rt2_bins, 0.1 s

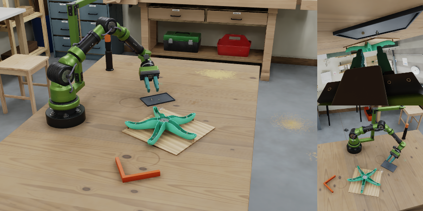R 317 294 58, 41 -76 -50, 88 47 0, 32. Camera 789 -1380 809, -23 87 -44, 97 25 -1

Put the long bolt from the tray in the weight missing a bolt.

0 127 128 128 128 128 127 168
